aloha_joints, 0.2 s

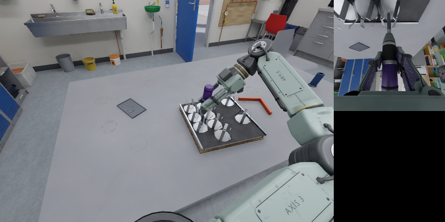R joints 72 96 -77 74 -40 106 95, 683 -174 180, -15 69 -70, -98 -20 1, 32. Torso joints 562. Base. Camera 239 -4 538, 74 -3 -67, -4 -100 0
[1.257, 1.678, -1.352, 1.296, -0.706, 1.848, 1.655, 0.27, 0.562, 0.000, 0.000, 0.000]

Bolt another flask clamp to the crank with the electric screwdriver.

[1.251, 1.688, -1.346, 1.281, -0.698, 1.860, 1.658, 0.17, 0.562, 0.000, 0.000, 0.000]
